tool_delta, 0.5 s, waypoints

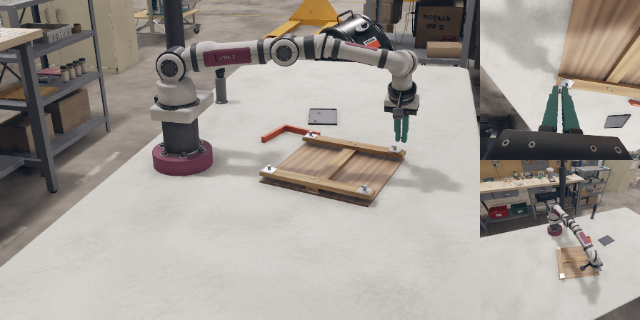R 415 577 1389, 16 93 33, -90 0 43, 6. Camera 1419, -1 41 91, 100 4 0

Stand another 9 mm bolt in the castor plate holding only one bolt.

R508499520501500500494
